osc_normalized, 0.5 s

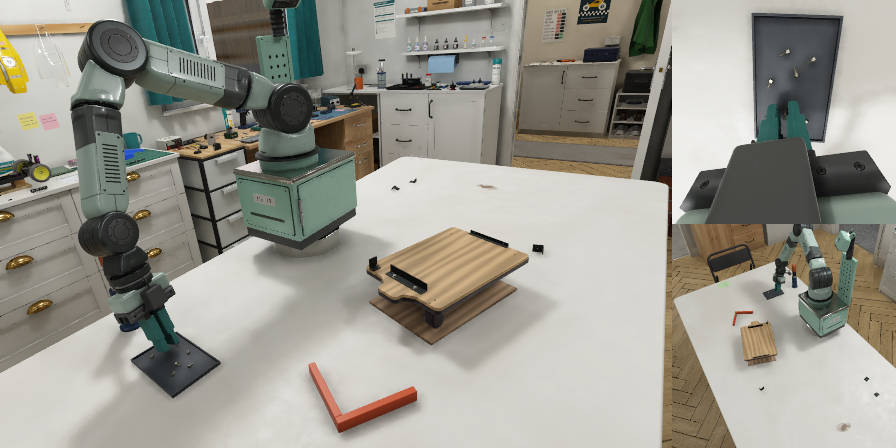R 69 -489 28, 28 5 -96, 17 -99 0, 12. Camera 717 -763 517, -57 71 -41, 80 59 -8

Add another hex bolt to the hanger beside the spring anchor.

[0.000, 0.001, -0.052, 0.005, 0.004, -0.002, 0.74]
